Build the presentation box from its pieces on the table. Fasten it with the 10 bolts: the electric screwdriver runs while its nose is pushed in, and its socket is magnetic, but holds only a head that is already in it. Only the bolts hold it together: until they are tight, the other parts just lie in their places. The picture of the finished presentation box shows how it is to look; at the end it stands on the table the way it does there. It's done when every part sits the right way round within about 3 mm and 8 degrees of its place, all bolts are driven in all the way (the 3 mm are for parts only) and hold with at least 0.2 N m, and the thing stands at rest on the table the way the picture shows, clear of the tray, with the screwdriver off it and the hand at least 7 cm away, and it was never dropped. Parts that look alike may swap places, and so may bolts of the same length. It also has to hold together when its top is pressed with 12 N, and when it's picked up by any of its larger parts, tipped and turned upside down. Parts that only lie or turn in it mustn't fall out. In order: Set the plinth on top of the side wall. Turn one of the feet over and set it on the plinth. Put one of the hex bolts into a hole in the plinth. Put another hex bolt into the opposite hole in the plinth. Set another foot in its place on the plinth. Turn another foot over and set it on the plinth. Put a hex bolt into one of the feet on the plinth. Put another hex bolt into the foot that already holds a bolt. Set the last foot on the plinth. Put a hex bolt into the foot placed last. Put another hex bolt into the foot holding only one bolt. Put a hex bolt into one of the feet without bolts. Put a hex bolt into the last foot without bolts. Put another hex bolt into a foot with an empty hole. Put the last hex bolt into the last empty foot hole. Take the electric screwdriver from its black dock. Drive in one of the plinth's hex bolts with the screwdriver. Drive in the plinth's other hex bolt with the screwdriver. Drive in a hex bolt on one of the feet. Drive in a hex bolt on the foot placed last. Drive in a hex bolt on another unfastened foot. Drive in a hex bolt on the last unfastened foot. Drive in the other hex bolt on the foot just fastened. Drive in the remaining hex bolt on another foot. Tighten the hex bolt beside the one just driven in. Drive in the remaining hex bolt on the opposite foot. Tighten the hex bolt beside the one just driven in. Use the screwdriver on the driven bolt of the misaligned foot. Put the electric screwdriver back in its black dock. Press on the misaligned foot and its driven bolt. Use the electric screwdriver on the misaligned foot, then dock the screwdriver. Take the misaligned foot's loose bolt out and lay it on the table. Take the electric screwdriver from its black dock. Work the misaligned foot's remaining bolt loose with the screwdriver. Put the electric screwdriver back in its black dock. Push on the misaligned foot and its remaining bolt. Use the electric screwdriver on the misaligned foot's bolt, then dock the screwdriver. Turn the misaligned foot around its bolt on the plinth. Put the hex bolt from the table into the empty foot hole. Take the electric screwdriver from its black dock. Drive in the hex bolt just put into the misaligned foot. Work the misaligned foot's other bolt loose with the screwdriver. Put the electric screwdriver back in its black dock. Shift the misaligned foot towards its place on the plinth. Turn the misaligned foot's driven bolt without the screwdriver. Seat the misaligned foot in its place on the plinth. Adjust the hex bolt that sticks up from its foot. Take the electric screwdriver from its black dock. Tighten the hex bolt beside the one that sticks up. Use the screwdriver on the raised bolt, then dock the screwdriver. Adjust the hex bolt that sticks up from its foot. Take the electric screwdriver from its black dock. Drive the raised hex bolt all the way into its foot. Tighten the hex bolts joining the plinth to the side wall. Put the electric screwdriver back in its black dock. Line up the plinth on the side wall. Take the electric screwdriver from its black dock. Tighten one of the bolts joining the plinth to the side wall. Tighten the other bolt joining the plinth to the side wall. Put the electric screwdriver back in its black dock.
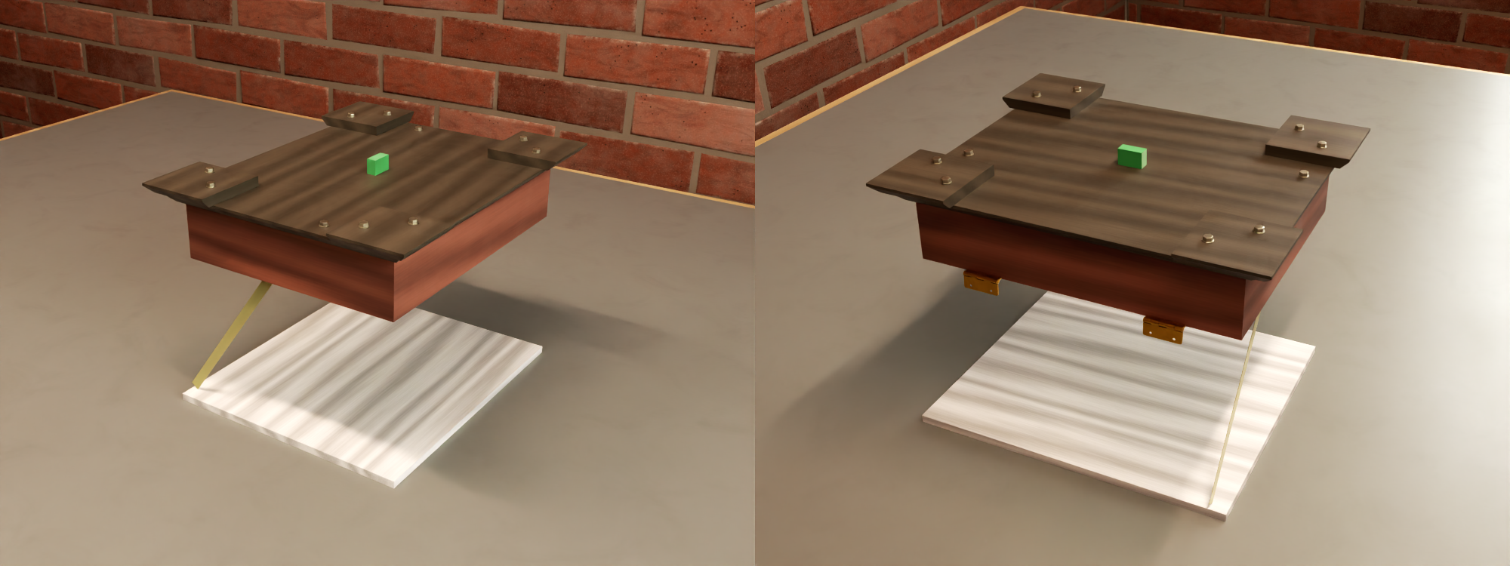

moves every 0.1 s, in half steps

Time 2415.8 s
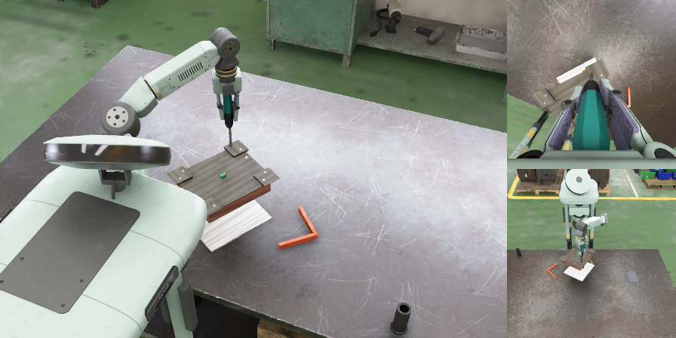C544 R476773601500600499599500515027e406741552

hold
hold
hold
hold
